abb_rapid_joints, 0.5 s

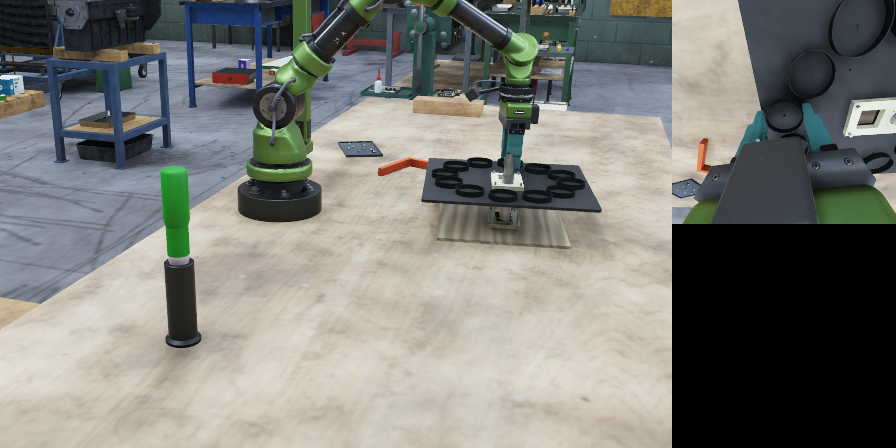R joints -5 36 26 88 -36 70 1, 435 187 98, 0 0 -100, 26 -97 0, 51. Camera 563 -1418 504, -28 90 -33, 95 30 1
MoveAbsJ [-5.3,36.3,25.6,88.1,-36.4,70.0,1.1], vmax, fine, tool0;
g_MoveTo 51.0;

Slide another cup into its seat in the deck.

g_MoveTo 63.0;
